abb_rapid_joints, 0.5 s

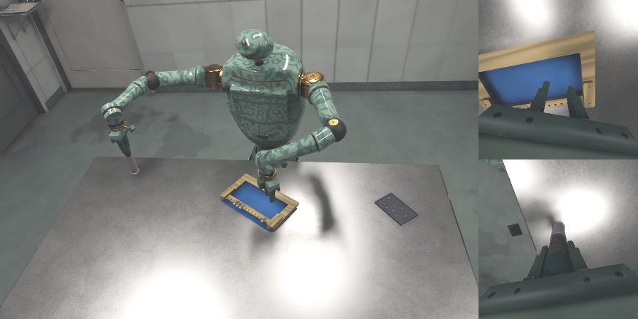R joints 111 75 -99 72 -124 110 -140, 496 -576 161, 0 0 -100, 98 21 0, 35. L joints 100 33 -98 90 -121 96 -18, 551 163 80, 0 0 -100, 72 70 0, 34. Torso joints 236. Base. Camera 1582 544 1282, -67 -33 -66, -35 93 -11
T_ROB_R: MoveAbsJ [111.3,74.6,-98.8,72.4,-123.5,110.4,-139.9], vmax, fine, tool0;
T_ROB_R: g_MoveTo 35.5;
T_ROB_L: MoveAbsJ [99.6,32.9,-97.8,90.1,-121.3,96.4,-17.6], vmax, fine, tool0;
T_ROB_L: g_MoveTo 34.5;
Set_torso [236.3];
Set_base [0.0,0.0,0.0];

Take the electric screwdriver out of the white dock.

T_ROB_R: MoveAbsJ [114.0,74.4,-98.9,72.2,-125.4,114.1,-141.8], vmax, fine, tool0;
T_ROB_R: g_MoveTo 25.5;
T_ROB_L: MoveAbsJ [99.6,33.0,-97.8,90.3,-121.4,96.4,-17.5], vmax, fine, tool0;
